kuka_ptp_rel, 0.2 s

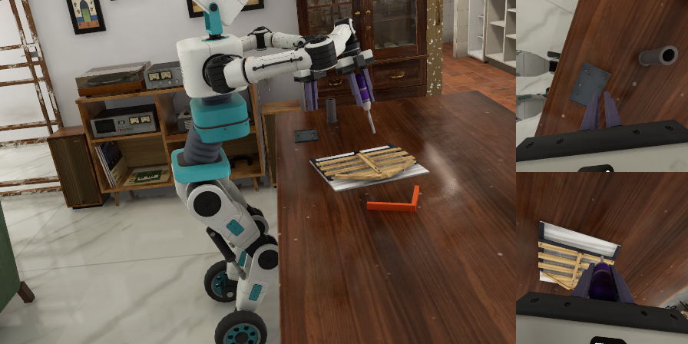R joints 97 28 -88 87 -98 102 -42, 540 -181 193, 15 -22 -96, 98 17 12, 35. L joints 92 36 -93 104 -88 88 -2, 441 139 115, -1 0 -100, 94 34 -1, 12. Torso joints 311. Base. Camera -128 -1794 663, 14 92 -37, 97 -20 -13

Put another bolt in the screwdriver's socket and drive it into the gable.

R: PTP_REL {A1 2.73, A2 -3.14, A3 -2.99, A4 -2.04, A5 6.35, A6 0.20, A7 15.14}
R: GRIP(0.4)
L: PTP_REL {A1 -0.37, A2 -0.03, A3 -0.24, A4 -0.01, A5 -0.41, A6 -0.36, A7 0.03}
SET_torso({t1 3.9})
